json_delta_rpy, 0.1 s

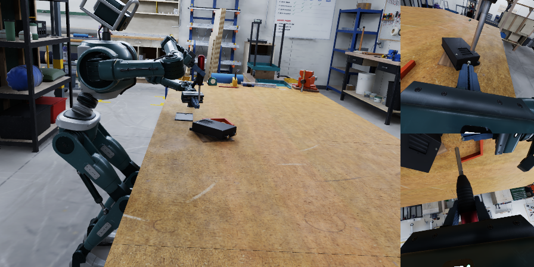R 477 36 271, 78 14 -61, -17 99 0, 33. L 463 65 101, 25 -93 -26, -96 -27 2, 2. Base. Camera 431 -1713 511, 3 95 -30, 100 -1 6

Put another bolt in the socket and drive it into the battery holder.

{"right": {"position": {"x": -0.6, "y": 0.6, "z": -2.3}, "grip": 0.00}, "left": {"position": {"x": 0.9, "y": -3.6, "z": 1.0}, "rotation": {"roll": 0.0, "pitch": -0.3, "yaw": -0.1}, "grip": 0.00}}
